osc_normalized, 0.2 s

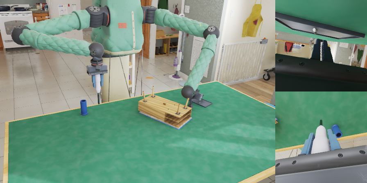R 609 -402 231, 0 0 -100, -1 -100 0, 35. L 688 344 34, -29 83 -48, -95 -32 2, 5. Base. Camera 1829 -774 766, -81 42 -42, 45 89 2

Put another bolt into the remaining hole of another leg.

[-0.002, 0.001, 0.002, 0.000, 0.000, 0.000, 1.00, 0.020, -0.032, 0.232, -0.093, 0.099, -0.073, 0.99, 0.000, 0.000, 0.000]
